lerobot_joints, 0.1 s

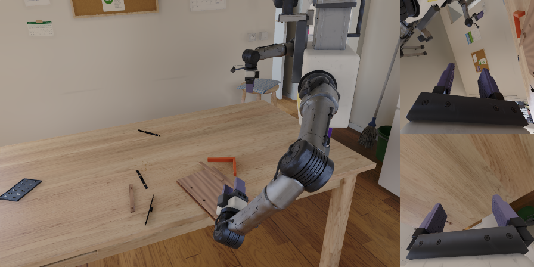R joints 128 89 -129 134 89 -88 45, 329 -400 229, 0 0 -100, 0 -100 0, 94. L joints 47 82 -101 89 16 97 -96, 300 430 141, 5 -94 33, 68 -21 -70, 50. Torso joints 469. Base. Camera 176 1302 763, 23 -87 -43, -97 -24 -4
{"right_j1.pos": 127.9, "right_j2.pos": 88.9, "right_j3.pos": -129.3, "right_j4.pos": 134.2, "right_j5.pos": 89.5, "right_j6.pos": -88.4, "right_j7.pos": 45.0, "right_grip.pos": 100, "left_j1.pos": 47.4, "left_j2.pos": 82.0, "left_j3.pos": -101.0, "left_j4.pos": 89.0, "left_j5.pos": 15.8, "left_j6.pos": 96.8, "left_j7.pos": -96.1, "left_grip.pos": 53, "t1.pos": 469.0, "forward.pos": 0.0, "left.pos": 0.0, "turn_left.pos": 0.0}

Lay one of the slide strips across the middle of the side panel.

{"right_j1.pos": 128.0, "right_j2.pos": 88.9, "right_j3.pos": -129.3, "right_j4.pos": 134.2, "right_j5.pos": 89.5, "right_j6.pos": -88.4, "right_j7.pos": 45.0, "right_grip.pos": 100, "left_j1.pos": 44.7, "left_j2.pos": 84.9, "left_j3.pos": -102.6, "left_j4.pos": 91.1, "left_j5.pos": 20.6, "left_j6.pos": 93.7, "left_j7.pos": -94.0, "left_grip.pos": 53, "t1.pos": 468.9, "forward.pos": 0.0, "left.pos": 0.0, "turn_left.pos": 0.0}
